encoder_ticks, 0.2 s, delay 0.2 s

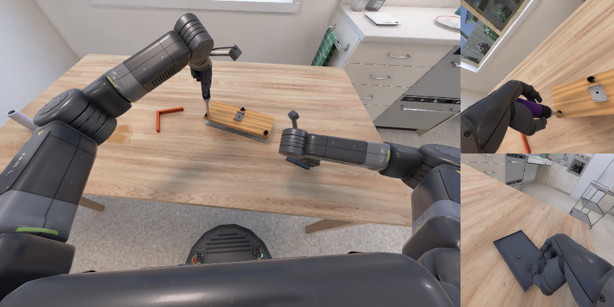R joints 66 52 -86 120 38 -115 166, 415 -311 35, 30 -5 -95, -9 -100 2, 1, tips 18 35 106, 18 59 108, 7 43 74, -10 40 66, -21 39 60. L joints 87 15 -70 76 47 -86 49, 628 53 203, -2 11 -99, -100 5 2, 32, tips 15 -23 124, 24 -71 126, 6 -71 125, -10 -40 69, -21 -39 59. Torso joints 248. Base. Head -3 53. Camera 105 -6 563, 54 -3 -84, -6 -100 0
2798,2637,1067,3411,2484,735,3932,1,18,35,106,18,59,108,7,43,74,-10,40,66,-21,39,60,3036,2222,1247,2909,2578,1064,2606,32,15,-23,124,24,-71,126,6,-71,125,-10,-40,69,-21,-39,59,248,0,0,2048,2010,2649

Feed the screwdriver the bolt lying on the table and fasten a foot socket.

2798,2637,1068,3411,2484,735,3932,1,18,35,106,18,60,108,7,43,74,-10,40,66,-21,39,60,3032,2224,1245,2909,2578,1067,2604,32,16,-24,124,24,-71,126,6,-71,125,-10,-41,64,-21,-39,59,248,0,0,2048,2009,2649
